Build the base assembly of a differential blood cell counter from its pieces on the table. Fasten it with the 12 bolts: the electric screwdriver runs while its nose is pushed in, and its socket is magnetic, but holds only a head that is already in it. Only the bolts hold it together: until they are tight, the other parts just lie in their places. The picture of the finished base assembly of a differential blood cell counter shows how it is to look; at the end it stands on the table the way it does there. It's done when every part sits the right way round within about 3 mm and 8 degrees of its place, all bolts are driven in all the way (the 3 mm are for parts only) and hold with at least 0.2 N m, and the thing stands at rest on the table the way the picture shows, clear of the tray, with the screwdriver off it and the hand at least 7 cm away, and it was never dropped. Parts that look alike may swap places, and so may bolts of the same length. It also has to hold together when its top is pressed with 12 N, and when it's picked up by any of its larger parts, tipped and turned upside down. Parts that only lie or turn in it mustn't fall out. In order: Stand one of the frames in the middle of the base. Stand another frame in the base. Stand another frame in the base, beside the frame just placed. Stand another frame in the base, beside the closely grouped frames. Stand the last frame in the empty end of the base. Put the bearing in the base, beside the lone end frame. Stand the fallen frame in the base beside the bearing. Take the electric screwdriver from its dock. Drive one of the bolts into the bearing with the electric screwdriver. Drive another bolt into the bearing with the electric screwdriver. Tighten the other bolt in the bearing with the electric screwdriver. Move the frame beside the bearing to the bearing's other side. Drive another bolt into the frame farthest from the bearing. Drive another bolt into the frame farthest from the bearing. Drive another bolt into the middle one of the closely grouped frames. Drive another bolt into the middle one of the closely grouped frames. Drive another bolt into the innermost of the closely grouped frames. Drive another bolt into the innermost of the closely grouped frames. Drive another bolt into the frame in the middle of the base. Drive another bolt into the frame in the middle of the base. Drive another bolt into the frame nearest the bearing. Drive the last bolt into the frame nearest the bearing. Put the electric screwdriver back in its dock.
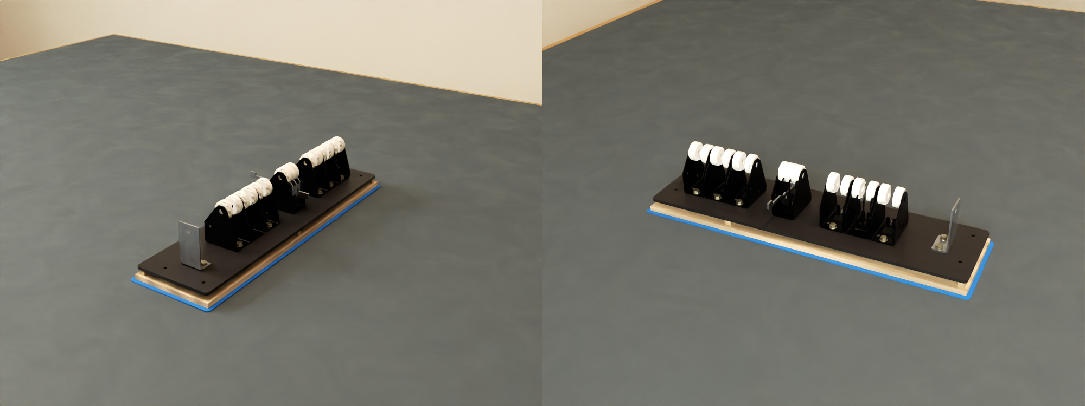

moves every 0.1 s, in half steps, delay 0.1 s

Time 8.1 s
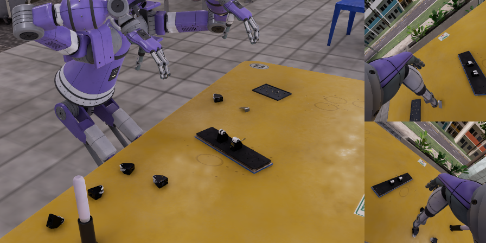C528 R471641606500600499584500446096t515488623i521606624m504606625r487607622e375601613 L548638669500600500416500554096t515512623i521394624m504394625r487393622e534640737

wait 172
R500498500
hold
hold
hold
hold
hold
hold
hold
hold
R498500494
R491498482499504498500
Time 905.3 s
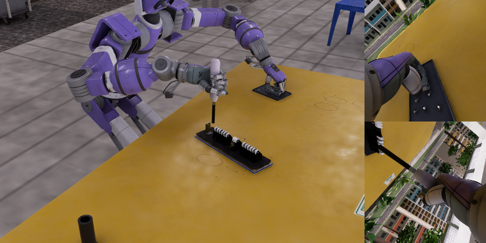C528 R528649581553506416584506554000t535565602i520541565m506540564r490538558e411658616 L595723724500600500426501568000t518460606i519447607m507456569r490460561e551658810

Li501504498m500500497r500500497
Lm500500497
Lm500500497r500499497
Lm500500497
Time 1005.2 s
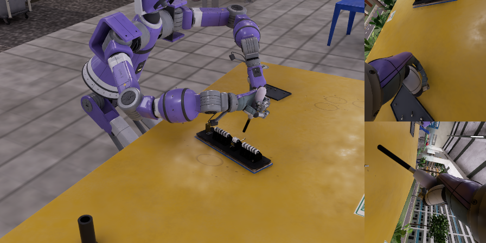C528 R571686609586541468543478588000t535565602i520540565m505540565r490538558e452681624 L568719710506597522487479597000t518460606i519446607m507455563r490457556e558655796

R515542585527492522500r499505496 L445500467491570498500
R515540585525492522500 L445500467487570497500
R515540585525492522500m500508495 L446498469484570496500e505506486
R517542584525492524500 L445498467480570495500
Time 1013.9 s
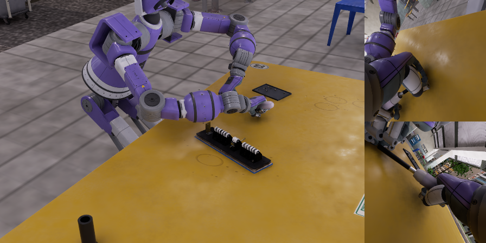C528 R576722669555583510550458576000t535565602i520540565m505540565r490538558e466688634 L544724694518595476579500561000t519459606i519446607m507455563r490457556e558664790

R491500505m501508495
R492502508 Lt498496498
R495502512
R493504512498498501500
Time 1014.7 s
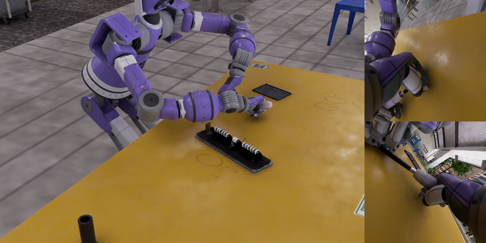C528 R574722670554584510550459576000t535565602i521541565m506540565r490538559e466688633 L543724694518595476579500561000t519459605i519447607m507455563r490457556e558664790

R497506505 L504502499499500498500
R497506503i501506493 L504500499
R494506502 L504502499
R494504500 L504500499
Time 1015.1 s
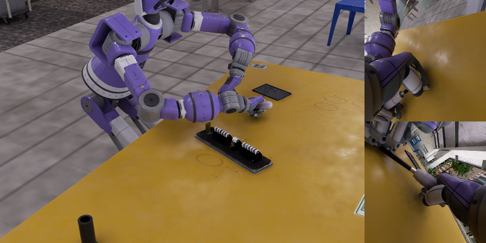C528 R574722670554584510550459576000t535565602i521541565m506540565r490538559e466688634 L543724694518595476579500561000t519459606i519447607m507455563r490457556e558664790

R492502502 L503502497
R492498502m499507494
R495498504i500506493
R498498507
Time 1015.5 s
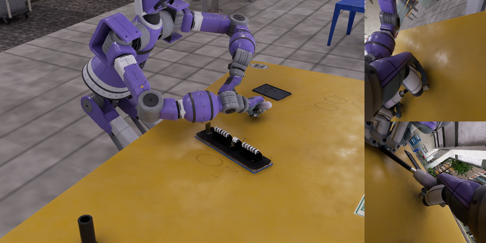C528 R574722670554584510551459576000t535565602i521540565m505540564r490538558e465688633 L543724694518595476579500561000t519458605i519447607m507455563r490457556e558664790

R498498509 Lt499498499m500500501r500500501
hold
R498500507r500505496 Lm500501502
R498502507 Lr500501501
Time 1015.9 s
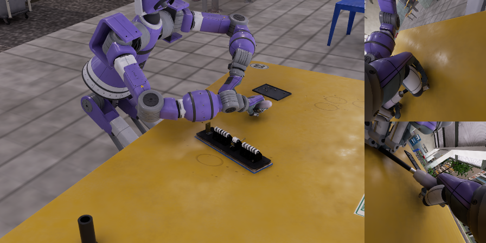C528 R574721670554583509550459576000t535565602i520540565m505540564r490538558e465688633 L543724694518595476579500561000t519459605i519447606m507455564r490457557e558664790

R499504504m501508495
R501502498
R503500495
R506498492
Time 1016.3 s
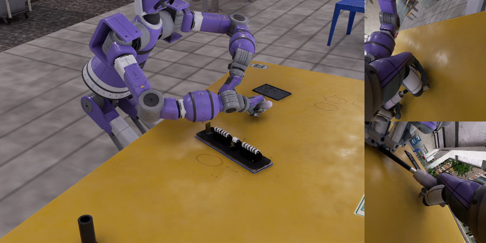C528 R575722670554584510550459576000t535565602i520540565m506540565r490538558e466688633 L543724694518595476579500561000t519459605i519447607m507456565r490458558e558664790

R505496495
L504502499t499497499m500499500
Rr499505496 Lm500499499r500499499
R501498498i501506493 Lm500499498
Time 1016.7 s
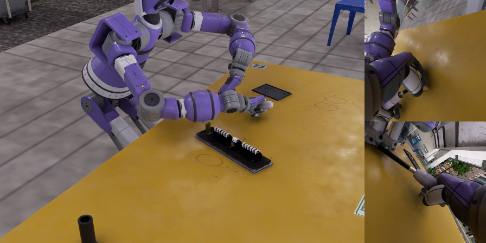C528 R575721669554583509550459576000t535565602i520540565m506540565r490538558e466688633 L544724693518595476579500561000t518459606i519447607m507456565r490458558e558664790

hold
Lr500500499
hold
R500498500500500500500
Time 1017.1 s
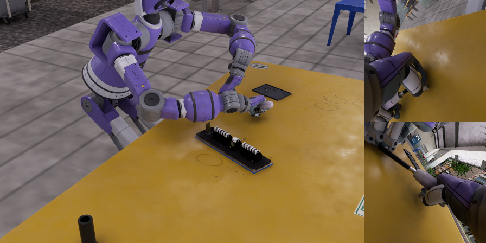C528 R575721669555583509550459576000t535565602i521540565m506540565r490538558e466688633 L544724693519595476579500561000t518459606i519447607m507455563r490457556e558664790

hold
Rm499507494 Lt500498499i500502499
Lt500499500i500501500
Lt500501500i500499500
Lt500502500i500498500
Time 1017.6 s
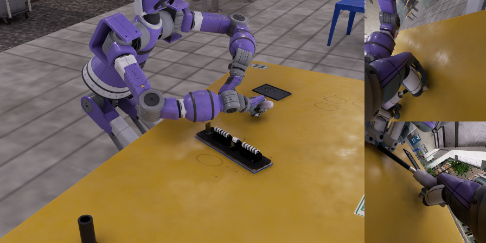C528 R575721669555583509550459576000t535565602i521540565m505540564r490538558e466688633 L544724693519595476579500561000t518459606i519446607m507455563r490457556e558664790

Lt500503500i500497500
Rr500505496 Lt500504500i499496500
Lt500504500i499495501
Rm500508495 Li499495501
Lt500503500
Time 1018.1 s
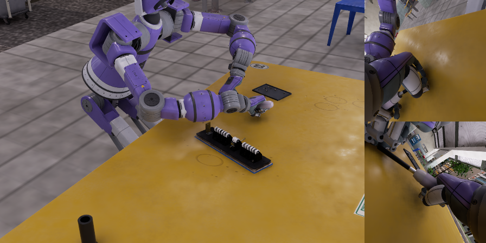C528 R575721669555583509550459576000t535565602i521540565m505540564r490538558e466688633 L544724694519595476579500561000t518463605i519443606m507455563r490457556e558664790

hold
Lt500500501i499498501
Li499498502
Rm501507494
Lt500499500
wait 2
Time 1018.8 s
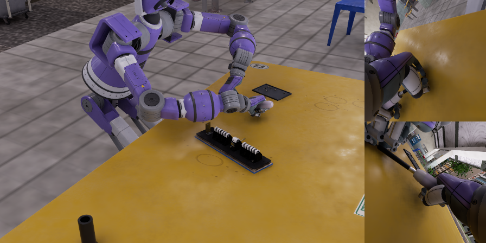C528 R575721669555583509550459576000t535565602i521540565m506540564r490538558e466688633 L544724694519595476579500561001t518464606i518441607m507455563r490457556e558664790

Li500499501
hold
R503496495
R509492489m499508495
R519486478
R529482469 Li499499501
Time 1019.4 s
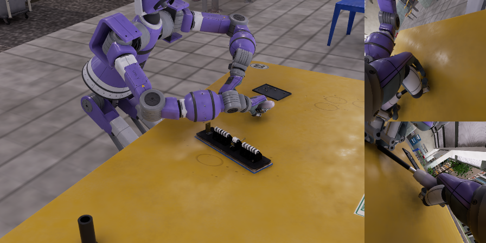C528 R577720667555583509550459576000t535565602i521540565m505540565r490538558e468687634 L544724694519595476579500561000t518464606i519441607m507455563r490457556e558664790

R533480462
R536476459
R531480462i500507493
R527482472
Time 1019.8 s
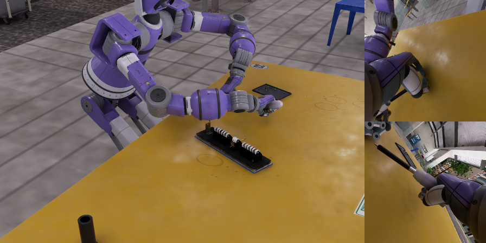C528 R584716659555583509550459576000t535565602i520540565m505540565r490538558e475684637 L544724694519595476579500561000t518463606i518442607m507455563r490457556e558664790

R516490483 Li499500502
R508492492
R501498498
Rm501507494
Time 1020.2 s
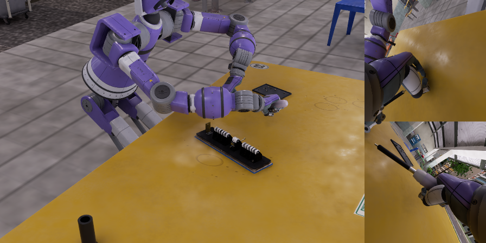C528 R586714656555583509550459576000t535565602i520540565m505540565r490538559e478682638 L544724693519595476579500561000t518463606i518442608m507455563r490457556e558664790

hold
Li499499501
hold
hold
Ri501506493 Li499498500
hold
Rm500508495r499505495
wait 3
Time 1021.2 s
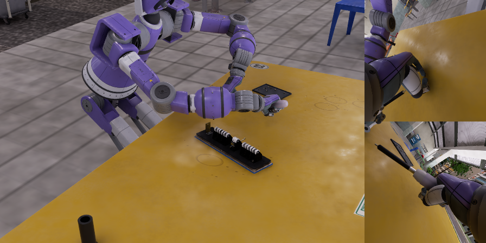C528 R587715656555583509550459576000t535565602i520540565m505540564r490537558e477682638 L544724694519595476579500561000t518463606i518442607m507455563r490457556e558664790

Rm499508494
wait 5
Li499500501
hold
Rm500508495r500506496
hold
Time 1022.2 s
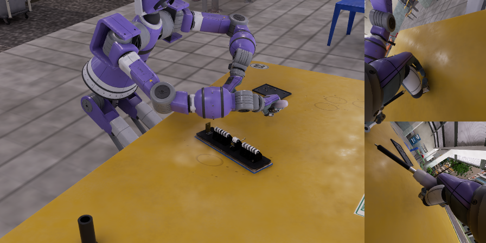C528 R586715656555583509550459576000t535565602i520540565m505540564r490538558e477682638 L544724693519595476579500561000t518463606i518442607m507455563r490457556e558664790

hold
hold
hold
hold
Rm501507494
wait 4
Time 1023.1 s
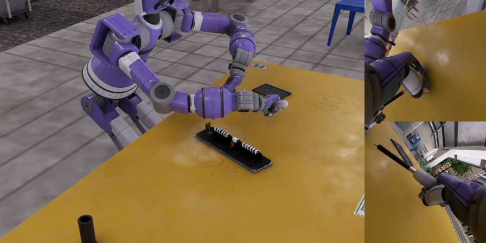C528 R586715656555583509550459576000t535565602i520540565m506540564r490538558e477682638 L544724693519595476579500561000t518463606i518442607m507455563r490457556e558664790

hold
Rr499505496
Rm500508495
hold
Rm499508495
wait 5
Rr500505495
Rm500507494
Li499499501
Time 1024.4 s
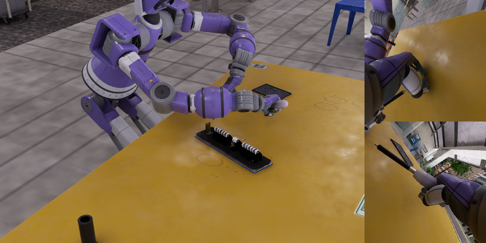C528 R586715656555583509550459576000t535565602i520540565m505540564r490538558e477682638 L544724693519595476579500561000t518463606i518442607m507455563r490457556e558664790

hold
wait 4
Ri501507494m501508495
hold
Rr500506496
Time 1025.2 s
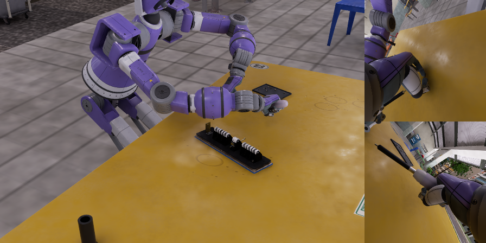C528 R586715656555583509550459576000t535565602i521540565m506540565r490537558e477682638 L544724693519595476579500561000t518463606i518442607m507455563r490457556e558664790

hold
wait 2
Ri500506493m499507494
Rr499505496
hold
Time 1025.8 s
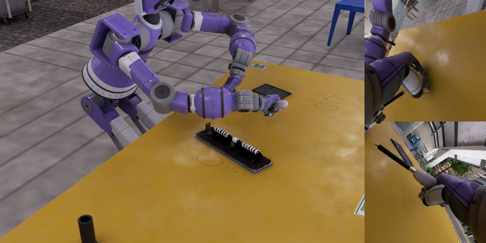C528 R586715656555583509550459576000t535565602i520541565m506540565r491538558e477682638 L544724693519595476579500561000t518463606i518442607m507455563r490457556e558664790

hold
hold
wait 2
R501494498 L501500502
R504484493 L500486506500496500500
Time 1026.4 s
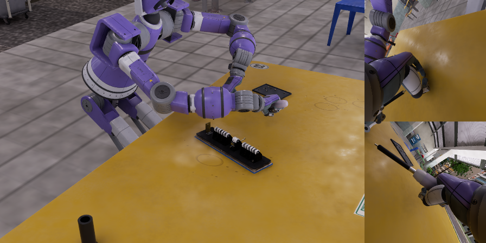C528 R587714656555583509550459576000t535565602i520540565m505540565r490538559e478682638 L544724694519595476579500561000t518463606i518441608m507455563r490457556e558664790

R507468481498500499500 L503474512501488502500i500499501
R500456463489500491500 L516476520497468505500t500501500m500501503r500501503
R490446443479500483500 L527488532496446507500m500500506r500501505
R481444431473502476500i501506493 L535496538496434509500m500500506r500501505e480486564
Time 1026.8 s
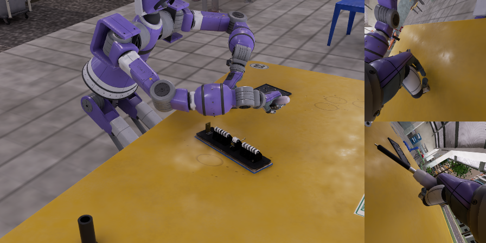C528 R586705647562579501547463580000t535565602i520540565m505540565r490538559e476679635 L548720699521596480559504580001t518464606i518441608m507456567r490458560e556662797

R477442425470502475500 L537496537494430510500t500501501m499500506r500501506
R474448422468502474500 L541496536494428510500m499501505r500501505
R476448422468500474500m501508495 L540498539495428512500m500500502
R476448422468500474500 L540496539495428512500m500500502
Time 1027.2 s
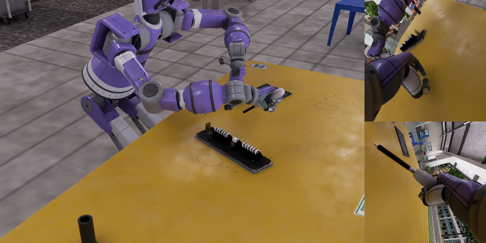C528 R582695632574566485542472586000t535565602i520540565m505540565r490538558e467676627 L555719706522597487519509598001t518465607i518441608m506456572r490459565e552661809

R476448422468502474500 L540496539494428510500m500500502r500500501
R476448420468502474500 L542498538496428509500
R478448419470502473500 L542498538496428509500
R479448423470500473500 L542498538494428510500e493502510
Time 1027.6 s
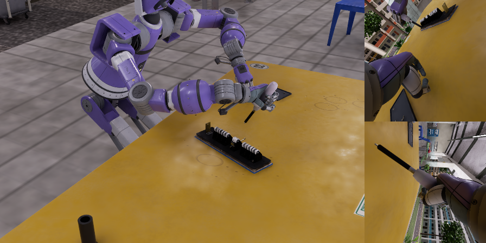C528 R578683615585545472539485591000t535565602i521540565m506540565r490538559e460676624 L564719714519598494468512594001t518465607i518441608m506456574r490459566e548663814

R478448421468502474500m499507494 L542496538494428510500
R478448419468502474500 L544496538496428509500
R478452421468502476500 L542496538497428511500
R481460422470502475500r500505495 L542498540497428511500
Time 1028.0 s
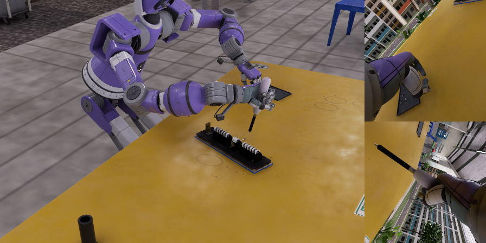C528 R574672599591521463538499593000t535565602i520540565m505540564r490538558e457675623 L572718722513599499425510566001t518465607i518441608m506456574r490459566e548664814

R484476434475502478500 L542498540496428509500
R491508459484500486500 L542498540496428509500e511502480
R497534482492500494500 L542498540497430511500
R501544496 L542496538497430511500
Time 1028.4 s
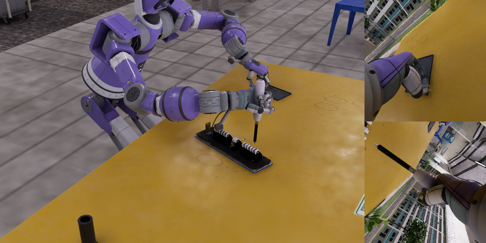C528 R571672589592505462538507592000t535565602i520540565m505539564r490537558e458677624 L581717731505600501402505520001t518465607i518441608m506456574r490459566e549664811

R500538500 L536498534496438509500
R498520501501502502500 L525504524498454507500
Rr499506496 L515510517499472504500
Rm500508495 L507508509501488502500
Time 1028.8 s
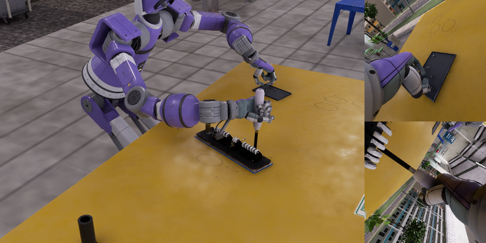C528 R571677589592505461538507592000t535565602i520540565m505539564r490537558e458680625 L587718736500600499401500486001t518465607i518441608m506456574r490459566e551666808

hold
hold
L499500498
hold
hold
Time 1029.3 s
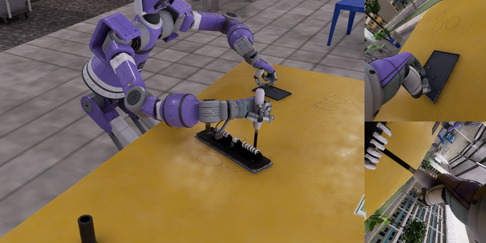C528 R571677589592505461539507592000t535565602i520540565m505540565r490538558e458680625 L587718737500600500401500484001t518465607i518441608m506456574r490459566e551666808

hold
hold
hold
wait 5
Ri500506493
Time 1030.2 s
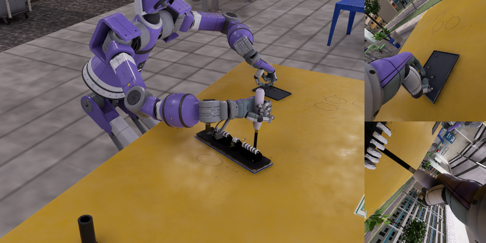C528 R571677589592505461539507592000t535565602i520540565m505540565r490538558e458679625 L587718737500600500401500484001t518465607i518441608m506456574r490459566e551666808

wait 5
Rm501507494
hold
hold
hold
hold
Rm500508494
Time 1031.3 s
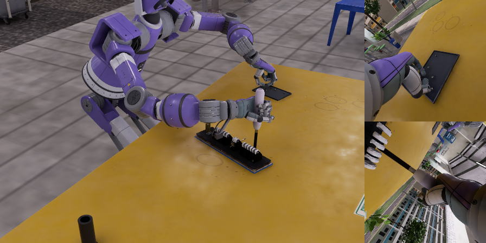C528 R571677589592505461539507592000t535565602i520540565m506540564r490538558e458680625 L587718737500600500401500484001t518465607i518441608m506456574r490459566e551666808

hold
hold
Rm499508495
Ri501506493r500505495
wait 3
L501502496500506500500t500501500i500499500
L503508482500522500500
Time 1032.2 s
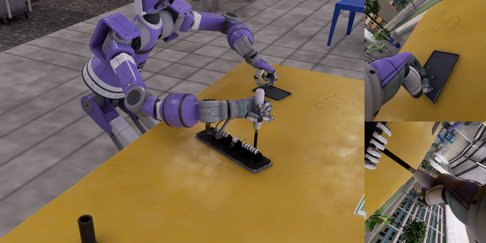C528 R571677589592505461539507592000t535565602i520540565m505540565r490538558e458680625 L587718736500600500401500485001t518465607i518441608m506456574r490459566e551666808

L506514476500530500500t500502500
L506520478500528500500
Rm500507494r499505496 L502522485499518498500
L500520494
